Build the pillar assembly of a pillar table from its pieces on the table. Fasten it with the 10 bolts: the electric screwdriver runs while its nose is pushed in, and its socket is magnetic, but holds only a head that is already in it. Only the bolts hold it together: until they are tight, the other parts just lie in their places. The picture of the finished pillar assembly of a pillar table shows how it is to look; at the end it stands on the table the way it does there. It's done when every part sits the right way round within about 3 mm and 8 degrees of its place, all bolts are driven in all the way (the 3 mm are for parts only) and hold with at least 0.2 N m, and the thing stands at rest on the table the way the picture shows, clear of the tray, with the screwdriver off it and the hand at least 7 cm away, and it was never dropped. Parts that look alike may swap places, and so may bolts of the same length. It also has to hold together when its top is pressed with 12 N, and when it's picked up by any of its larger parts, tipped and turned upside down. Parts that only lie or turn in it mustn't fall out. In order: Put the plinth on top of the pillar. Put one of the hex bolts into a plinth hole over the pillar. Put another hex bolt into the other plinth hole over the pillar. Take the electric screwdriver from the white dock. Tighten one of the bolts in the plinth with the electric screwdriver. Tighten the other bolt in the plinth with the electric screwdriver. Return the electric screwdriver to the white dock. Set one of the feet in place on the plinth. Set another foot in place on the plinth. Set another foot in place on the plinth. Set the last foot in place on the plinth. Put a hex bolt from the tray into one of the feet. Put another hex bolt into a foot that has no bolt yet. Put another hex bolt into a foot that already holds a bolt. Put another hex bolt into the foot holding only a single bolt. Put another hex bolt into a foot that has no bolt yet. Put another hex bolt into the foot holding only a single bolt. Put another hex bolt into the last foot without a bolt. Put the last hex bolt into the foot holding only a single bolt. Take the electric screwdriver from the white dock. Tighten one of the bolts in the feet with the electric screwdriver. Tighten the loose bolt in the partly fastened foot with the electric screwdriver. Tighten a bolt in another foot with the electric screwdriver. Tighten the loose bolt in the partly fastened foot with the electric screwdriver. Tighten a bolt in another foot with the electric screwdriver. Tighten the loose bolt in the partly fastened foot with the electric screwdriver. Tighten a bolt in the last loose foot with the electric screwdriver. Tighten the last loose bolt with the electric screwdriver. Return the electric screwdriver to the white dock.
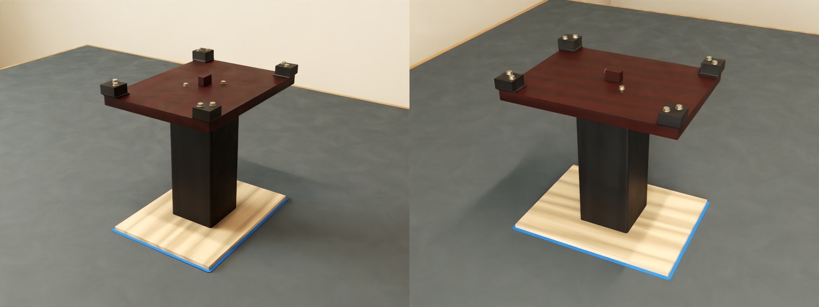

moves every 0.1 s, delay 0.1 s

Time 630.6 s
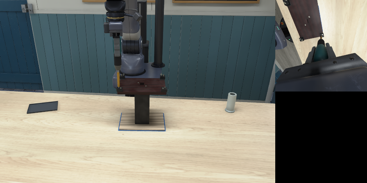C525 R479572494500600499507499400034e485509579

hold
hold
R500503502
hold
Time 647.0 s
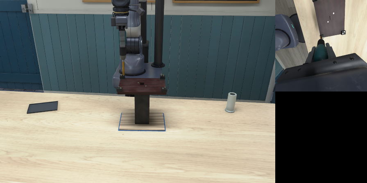C525 R482571527500600500507500400034e488502610

R500503500
hold
hold
R500503499
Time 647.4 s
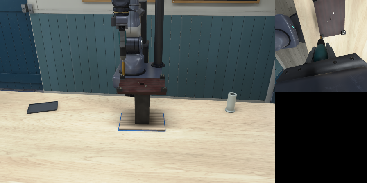C525 R482571527500600500507500400034e488502610

hold
hold
hold
hold
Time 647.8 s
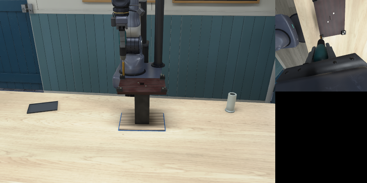C525 R482572526500600501507501400034e488502609

R500503501
hold
hold
R500503500
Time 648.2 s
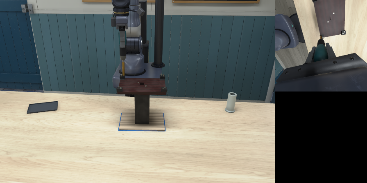C525 R482572527500600500507500400034e488502610

hold
R500503501
hold
hold
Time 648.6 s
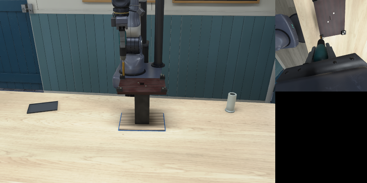C525 R482572527500600500507500400034e488502610

R500503500
R500504500
hold
hold
